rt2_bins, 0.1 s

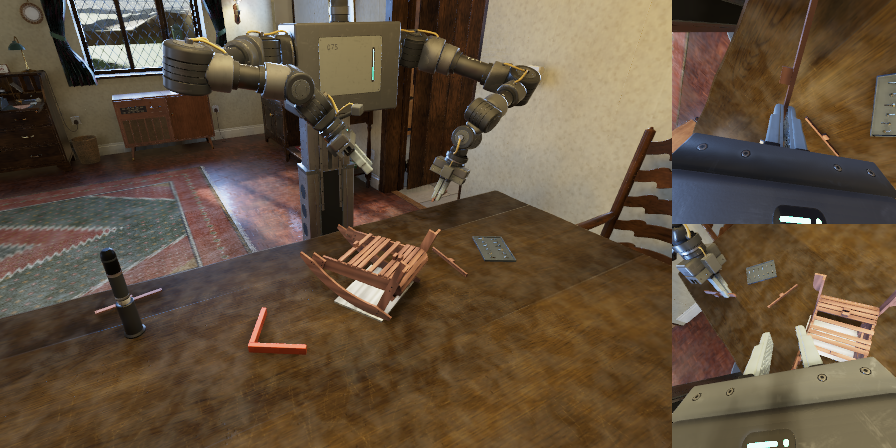R 426 -94 319, 28 60 -75, 89 -45 -2, 34. L 360 206 146, -15 -30 -94, 81 51 -29, 4. Base. Camera 1287 -552 657, -81 34 -47, 40 92 -2

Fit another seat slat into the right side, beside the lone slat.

0 129 133 125 129 128 129 177 135 114 135 124 135 135 255 128 128 128
